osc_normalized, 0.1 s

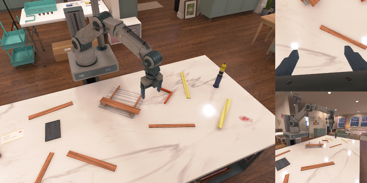R 645 274 316, 0 0 -100, -17 99 0, 93. Base. Camera 1300 -45 1047, -67 24 -70, 36 93 -1

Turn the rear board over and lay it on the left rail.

[0.001, 0.005, -0.102, 0.000, 0.000, 0.111, -0.57, 0.000, 0.000, 0.000]
